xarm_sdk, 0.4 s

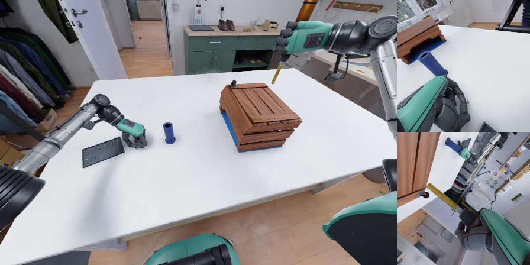R 621 -416 1130, 99 1 -12, -2 99 -14, 0, tips 35 64 102, 20 38 67, 6 36 68, -9 33 63, -22 31 60. L 552 138 755, -22 5 -97, 23 97 0, 0, tips 18 -39 106, 20 -52 108, 6 -44 65, -10 -43 57, -21 -41 52. Base. Head -14 37. Camera 163 -21 1243, 65 -19 -74, -23 -97 4
right.set_servo_cartesian([621.1, -416.2, 1130.1, -128.8, 79.4, -127.8])
right.set_gripper_position(0)
right.move_thumb(34.6, 63.9, 102.5)
right.move_index(20.0, 37.9, 67.4)
right.move_middle(5.5, 36.3, 67.5)
right.move_ring(-9.3, 32.7, 63.1)
right.move_little(-21.8, 31.5, 60.1)
left.set_servo_cartesian([552.5, 138.0, 755.3, -180.0, -12.9, 166.8])
left.set_gripper_position(0)
left.move_thumb(17.9, -39.3, 105.9)
left.move_index(19.6, -52.0, 107.7)
left.move_middle(6.2, -44.5, 64.5)
left.move_ring(-9.9, -42.7, 57.2)
left.move_little(-21.4, -40.8, 52.2)
base.move(0.0, 0.0, 0.0)
head.move(-13.7, 37.4)

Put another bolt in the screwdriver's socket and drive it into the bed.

right.set_servo_cartesian([626.4, -367.2, 1122.8, -129.8, 78.9, -128.9])
right.move_thumb(34.1, 64.9, 102.2)
right.move_index(20.0, 45.9, 55.4)
right.move_middle(5.3, 46.2, 59.6)
right.move_ring(-11.2, 43.5, 54.1)
right.move_little(-21.8, 40.5, 47.2)
left.set_servo_cartesian([552.3, 138.5, 766.8, -179.5, -12.9, 167.2])
left.set_gripper_position(3)
left.move_thumb(18.4, -41.7, 104.5)
left.move_index(20.1, -48.6, 105.7)
left.move_middle(6.2, -44.0, 64.9)
left.move_ring(-10.0, -43.0, 57.0)
left.move_little(-20.9, -40.4, 52.5)
base.move(0.0, 0.1, 0.0)
